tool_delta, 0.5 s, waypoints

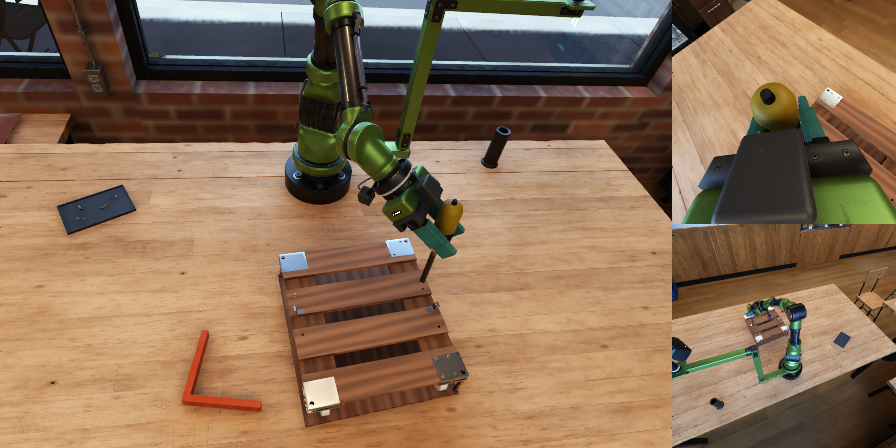R 231 532 459, 74 59 -33, -43 2 -90, 40. Camera 778, 6 74 67, 100 -8 0

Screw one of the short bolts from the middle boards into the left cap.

R453440456523500483484
